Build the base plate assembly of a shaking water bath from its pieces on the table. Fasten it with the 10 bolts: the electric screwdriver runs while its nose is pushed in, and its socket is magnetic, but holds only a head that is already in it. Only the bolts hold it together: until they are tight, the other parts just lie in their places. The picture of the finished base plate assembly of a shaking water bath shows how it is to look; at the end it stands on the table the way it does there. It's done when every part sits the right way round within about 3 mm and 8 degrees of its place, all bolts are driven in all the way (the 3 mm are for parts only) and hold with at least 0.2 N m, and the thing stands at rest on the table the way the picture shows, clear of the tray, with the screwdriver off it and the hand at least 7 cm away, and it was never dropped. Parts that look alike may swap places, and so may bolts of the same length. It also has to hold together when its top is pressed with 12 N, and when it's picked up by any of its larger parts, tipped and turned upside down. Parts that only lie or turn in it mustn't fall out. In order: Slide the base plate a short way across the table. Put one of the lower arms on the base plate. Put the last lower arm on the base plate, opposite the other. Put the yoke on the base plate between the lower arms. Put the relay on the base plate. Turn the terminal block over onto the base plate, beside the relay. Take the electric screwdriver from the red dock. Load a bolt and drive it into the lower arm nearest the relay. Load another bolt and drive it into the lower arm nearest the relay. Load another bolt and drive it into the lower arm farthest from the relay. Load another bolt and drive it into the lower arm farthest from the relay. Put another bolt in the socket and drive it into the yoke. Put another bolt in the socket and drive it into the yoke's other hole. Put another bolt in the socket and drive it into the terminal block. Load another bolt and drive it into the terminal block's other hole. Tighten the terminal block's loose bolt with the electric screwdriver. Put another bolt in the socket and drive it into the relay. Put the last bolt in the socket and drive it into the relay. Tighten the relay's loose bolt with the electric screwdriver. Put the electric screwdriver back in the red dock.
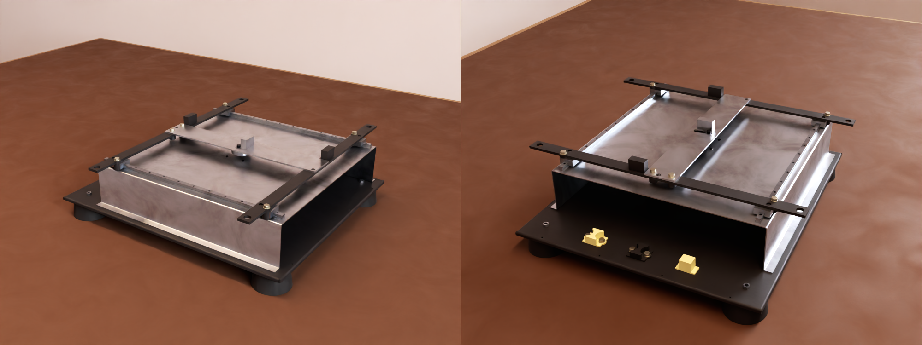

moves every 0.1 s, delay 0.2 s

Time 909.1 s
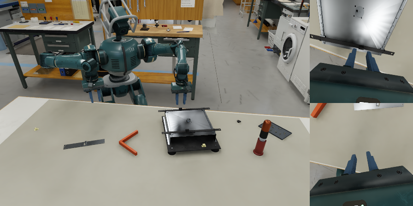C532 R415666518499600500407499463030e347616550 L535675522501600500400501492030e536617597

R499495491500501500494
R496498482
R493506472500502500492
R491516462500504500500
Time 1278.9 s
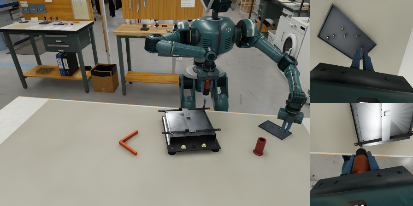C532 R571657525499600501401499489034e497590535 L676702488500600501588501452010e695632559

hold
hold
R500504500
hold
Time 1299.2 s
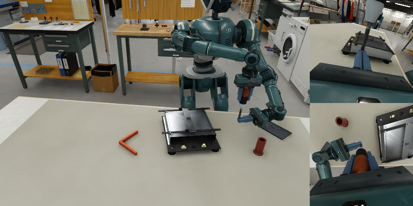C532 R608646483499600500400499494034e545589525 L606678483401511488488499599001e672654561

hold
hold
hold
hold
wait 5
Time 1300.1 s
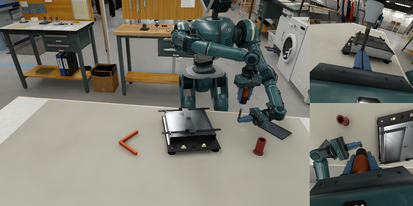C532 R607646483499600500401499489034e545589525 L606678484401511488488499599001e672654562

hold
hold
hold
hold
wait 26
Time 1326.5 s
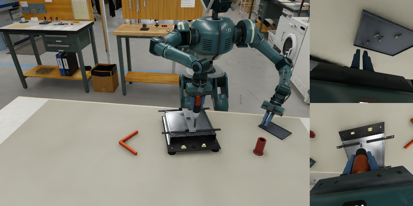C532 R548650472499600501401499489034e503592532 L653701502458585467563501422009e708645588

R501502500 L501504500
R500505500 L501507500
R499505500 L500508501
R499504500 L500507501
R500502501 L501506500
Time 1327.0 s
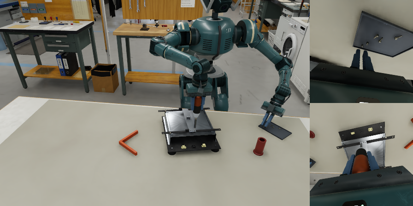C532 R549652472499600501401499489034e503593532 L654703502458585467563501422009e708646588

R501502501 L501504499
R501502500 L500502500
hold
R500500500
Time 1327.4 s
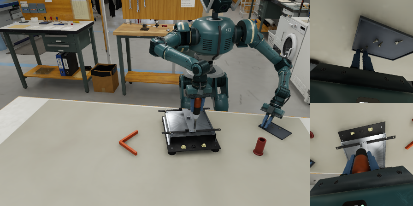C532 R549654472499600501401499489034e503594532 L654705502458585467563501422009e707646588

L500500500
L500500500500500500490
hold
hold
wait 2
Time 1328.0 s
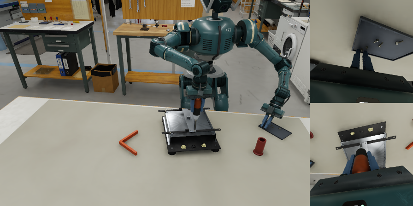C532 R549654472499600501401499489034e503594532 L654705502458585467563501422008e707646588

hold
hold
hold
hold
hold
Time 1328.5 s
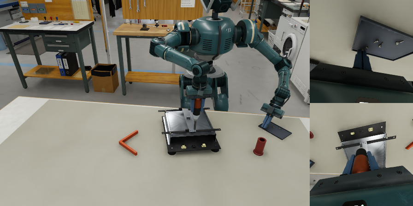C532 R549654472499600501401499489034e503594532 L654705502458585467563501422002e707646588

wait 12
L500499500
R500500500 L500497499e502496498
L504494497500496500500
L510494494500492500500
R500500500 L514496491500488500500
L517499488500487501500
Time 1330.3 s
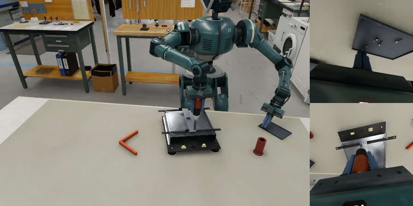C532 R549654472499600501401499489034e503594532 L655704501460585466566501425002e708645588

R500500500 L513502490500489500500
R500500500 L507505494500494500500
R500501500 L503506498
R500501500 L501505500500499500500
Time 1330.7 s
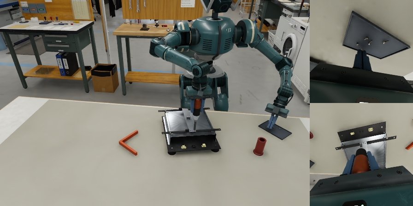C532 R549655472499600501401499489034e503594532 L660703497465585460576502435002e708645588

R500502500 L500503501
R499504500 L500501501500500500514
R499505500 L500500500500500500508
R499505500
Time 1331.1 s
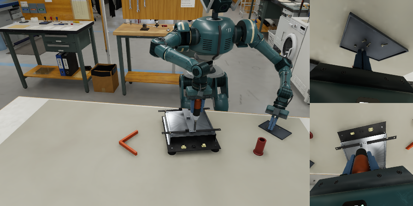C532 R549655472499600501401499489034e503595531 L661705497466585459578501437002e708646588

R499505500 L500499499
L500497500
L500494500502500498500
L500492500505500495500
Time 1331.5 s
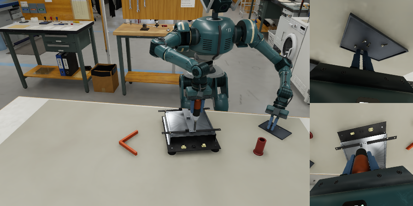C532 R549655472499600501401499489034e503595532 L661705497466585459578502437010e708646588

L500494500512500491500
R500504499 L501498500518500486500
L502500500521500483500
R500505500 L501500501522500483500
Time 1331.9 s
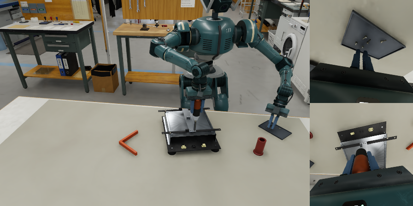C532 R549655472499600501401499489034e503595531 L661703497474591469578501437010e705644580

L501499501519500485500
R500505500 L500498501513500489500
L500499501508500493500
hold
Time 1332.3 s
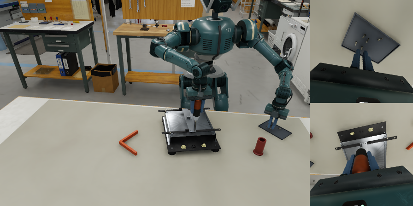C532 R549656472499600501401499489034e503595531 L662702497496600496578501438010e696641566

hold
hold
hold
R499504501
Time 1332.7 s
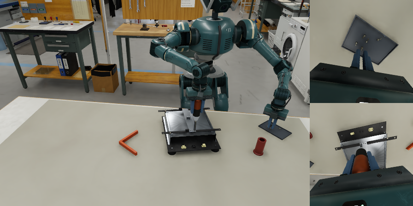C532 R549656472498600501401499489034e503595531 L662702498500600501578501438010e694641565

R499504500
hold
hold
hold
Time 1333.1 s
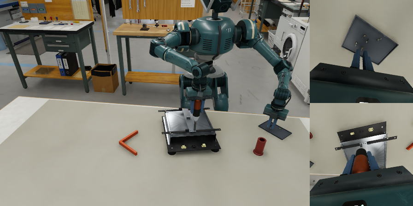C532 R549656472499600501401499489034e503595531 L661702498500600501578501438010e694641565

R500505500
hold
R500505500
hold
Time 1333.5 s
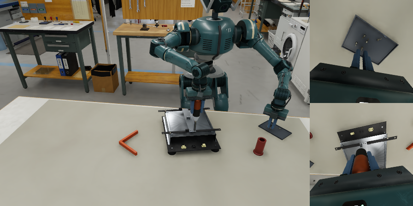C532 R549656472499600501401499489034e503595531 L661702498499600501578501438010e694641565

R499505500
R499506500
hold
hold
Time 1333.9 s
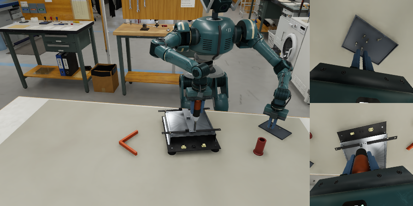C532 R549656472499600501401499489034e503595531 L662702498499600501578501438010e694641565

hold
hold
hold
hold
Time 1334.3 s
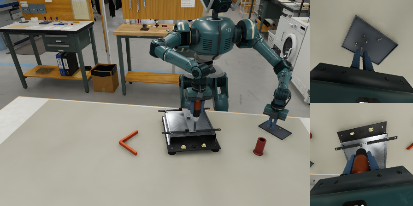C532 R549657472499600501401499489034e503595531 L662702498499600501578501438010e694641565

hold
hold
hold
hold
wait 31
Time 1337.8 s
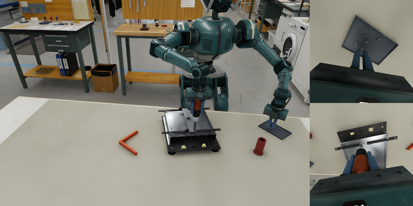C532 R549657472499600501401499489034e503595531 L662702498499600501578501438010e694641565

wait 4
R499503500 L500501499
R499501500 L500503499
R499497500 L500506499500499500500
R499493500 L499508500500498500500
R502488500 L499508500
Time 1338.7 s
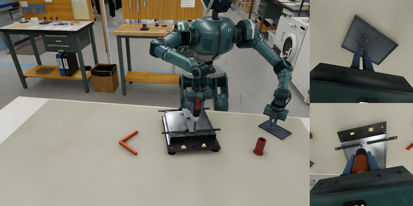C532 R549656472499600501401499489034e503595532 L662703497499600501579501438010e694641565

R506482500 L499507500
R516482503 L500505500
R526484506 L500504500
R538485509e520489493
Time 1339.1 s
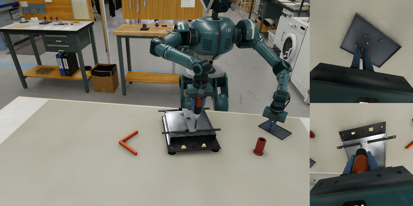C532 R551651472499600501401499489034e504593531 L661706497499600501579501439010e693643565

R547487510
R552489509 L500501500500500500490
R554492508
R555492508 L499498500500499501500
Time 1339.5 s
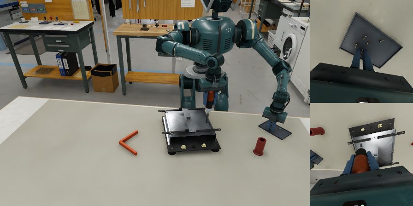C532 R569646476498600501401499489034e515589528 L661707497499600501579501439009e693642565

R556493510 L497494500500497502500
R554494511 L493489498500492505500
R549497511 L487484496500485509500
R541501510 L480483495501477513500
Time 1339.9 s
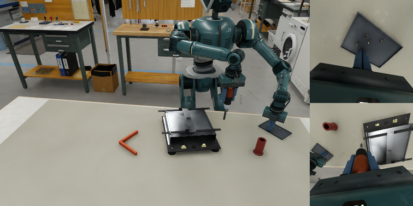C532 R589643479498600501401499489034e528588525 L660705497498600501581503442002e693642565

R531504508 L475484494503471517500
R520506505 L472487493505468520500
R510505503 L472490492507467521500
R504503501 L472492491509467521500
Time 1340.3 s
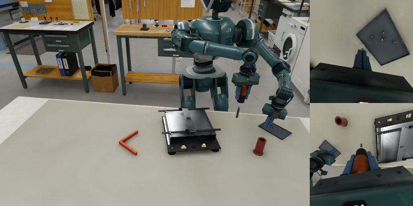C532 R606644483499600501401499489034e543589525 L650698495474596499594526479002e691645565

R501501500 L473492491512468521500e492509502
L474492492514469522500
L475491492516470522500
L474491493519472523500
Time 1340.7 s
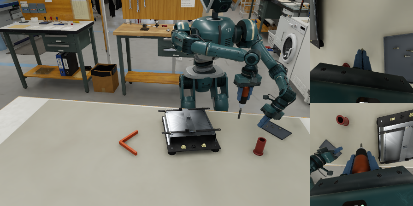C532 R607646483499600501401499489034e544590525 L639694491447585495581552527002e688649566

L475492493521473522500
L475492493522475522500
L475491493524477523500
L475490493526479523500
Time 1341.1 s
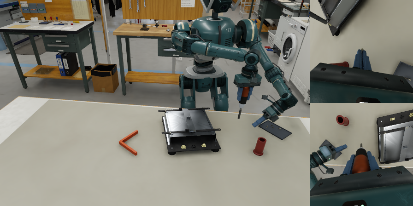C532 R607646483499600501401499489034e544590525 L628691488425566493544557569002e681653566

L474490493527481523500
L473490493527484523500
L472490493528486522500
L474489492525489519500
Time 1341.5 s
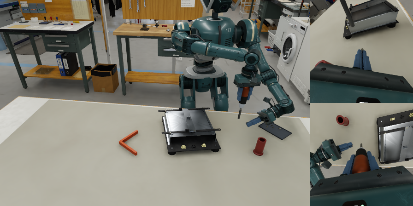C532 R607646483499600501401499489034e544590525 L618687485409541490505533594002e673656564

L476489493520492516500
L481492495513495511500
L487496498507498506500
L493498500503499502500
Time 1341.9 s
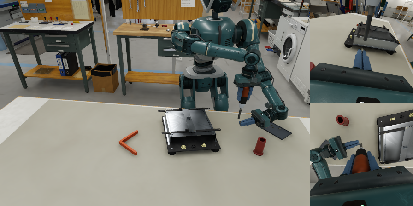C532 R607646483499600501401499489034e544590525 L608683482403522488489502599002e665656562

hold
hold
hold
hold
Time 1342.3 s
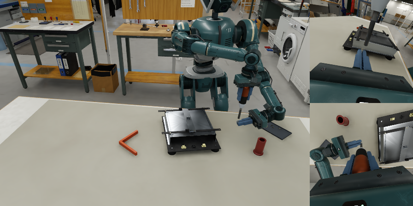C532 R607646483499600501401499489034e544590525 L606682482403521488488499599002e664657562

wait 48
L500498501500500501500
L500496501500500503500
L500495501499500506500
L500494502499500507500
L499494503499500507500
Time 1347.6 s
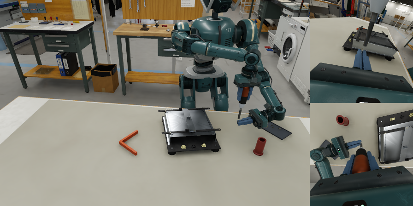C532 R607646483499600501401499489034e544590525 L606681483402516488488499599002e664657562

L499494502499500506500
L499495500
L500496499
L501497499
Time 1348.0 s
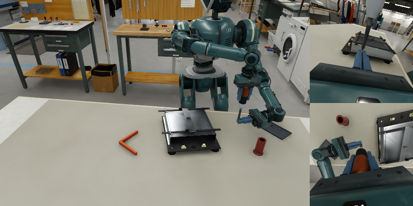C532 R607646483499600501401499489034e544590525 L606679483401508488488499599002e663658563

L502498501
L501498502500500501500
L499497502
L498497500
